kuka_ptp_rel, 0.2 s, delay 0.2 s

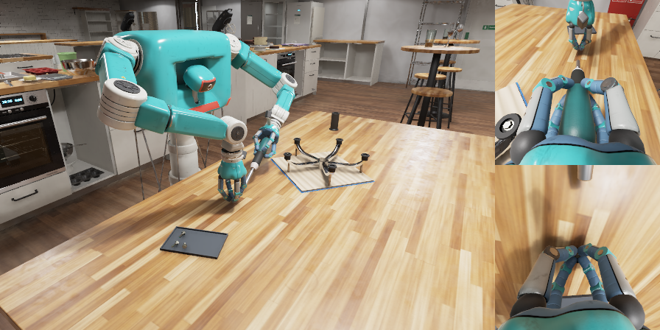R joints 64 51 -83 102 -107 71 -81, 423 -218 28, 0 0 -100, 85 -53 0, 6, tips 0 -10 123, 10 0 123, 0 10 123, -10 0 123. L joints 41 46 -70 110 -100 14 -74, 382 12 93, 19 -91 -38, -62 -41 67, 25, tips 0 16 122, 16 0 122, 0 -22 122, -23 0 122. Torso joints 449. Base. Camera 930 -890 512, -51 76 -41, 83 56 0

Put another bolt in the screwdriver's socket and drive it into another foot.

R: PTP_REL {A1 -0.31, A2 -1.20, A3 -0.41, A4 -0.87, A5 -0.71, A6 -0.34, A7 0.04}
R: GRIP(0.0)
L: PTP_REL {A1 -9.56, A2 -7.22, A3 8.32, A4 -4.77, A5 7.18, A6 4.84, A7 -17.15}
L: GRIP(10.0)
L: SET_middle({middle_x 0.0, middle_y -1.0, middle_z 1.0})
L: SET_ring({ring_x 0.0, ring_y 0.0, ring_z 1.0})
